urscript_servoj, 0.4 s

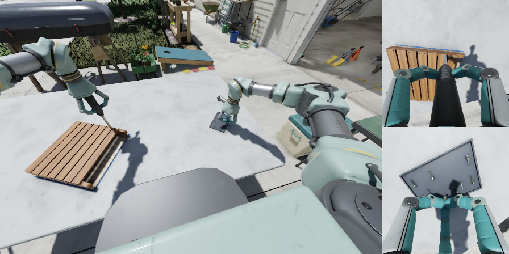R joints 80 51 -96 83 -121 90 -76, 531 -359 790, 0 0 -100, -11 -99 0, 0, tips 0 -8 133, 7 4 133, -6 3 131. L joints 104 28 -116 54 -99 97 -89, 639 286 952, 1 -1 -100, 16 -99 1, 28, tips 0 22 132, 17 -12 132, -21 -11 132. Torso joints 326. Base. Head -15 50. Camera 95 -23 1356, 61 -16 -77, -26 -97 0
servoj([1.3903, 0.8827, -1.6777, 1.4499, -2.1192, 1.5642, -1.3351]) # right
rq_move(255) # right
set_thumb([0.000, -0.008, 0.133]) # right
set_index([0.007, 0.004, 0.133]) # right
set_middle([-0.006, 0.003, 0.131]) # right
servoj([1.8066, 0.4957, -2.0166, 0.9505, -1.7237, 1.6989, -1.5452]) # left
rq_move(205) # left
set_thumb([0.000, 0.022, 0.132]) # left
set_index([0.017, -0.012, 0.132]) # left
set_middle([-0.021, -0.011, 0.132]) # left
set_torso([0.326])
set_base([0.000, 0.000, 0.0000])
set_head([-0.2615, 0.8806])

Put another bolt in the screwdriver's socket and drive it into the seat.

servoj([1.4174, 0.8952, -1.6699, 1.4803, -2.1091, 1.5842, -1.3399]) # right
set_thumb([0.000, -0.005, 0.131]) # right
set_index([0.002, -0.002, 0.128]) # right
set_middle([-0.002, 0.002, 0.129]) # right
servoj([1.8038, 0.4970, -2.0232, 0.9559, -1.7222, 1.7059, -1.5492]) # left
rq_move(206) # left
set_thumb([0.000, 0.023, 0.132]) # left
set_index([0.017, -0.012, 0.133]) # left
set_middle([-0.022, -0.011, 0.133]) # left
set_base([0.000, 0.000, -0.0003])
set_head([-0.2596, 0.8806])
